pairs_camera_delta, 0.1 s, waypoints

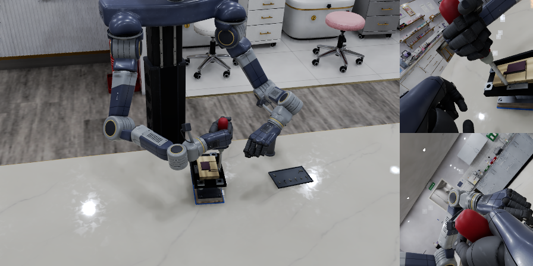R 95 -43 1623, 30 -61 74, 95 13 -28, 0, tips 35 61 104, 20 35 71, 5 36 68, -9 32 63, -22 31 60. L 186 89 1625, -23 90 38, 68 -13 72, 6, tips 18 -32 107, 18 -62 108, 6 -43 74, -10 -40 66, -21 -39 60. Base. Camera 1149, 2 -82 -57

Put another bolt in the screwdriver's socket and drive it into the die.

R: position x=-2 y=+0 z=+2 rotation rx=-0.3 ry=-0.1 rz=+0.1 thumb thumb_x=+0 thumb_y=+2 thumb_z=-1 index index_x=+2 index_y=+10 index_z=-17 middle middle_x=+1 middle_y=+10 middle_z=-11 ring ring_x=-1 ring_y=+12 ring_z=-9 little little_x=+0 little_y=+11 little_z=-13 | L: position x=+0 y=+0 z=+0 rotation rx=+0.3 ry=-0.4 rz=+0.1 grip=+1 thumb thumb_x=+0 thumb_y=+1 thumb_z=+1 index index_x=+0 index_y=+0 index_z=+0 middle middle_x=+0 middle_y=+0 middle_z=+0 ring ring_x=+0 ring_y=-1 ring_z=-1 little little_x=+0 little_y=+0 little_z=+0 | base forward=+0 left=-1 turn_left=+0.0
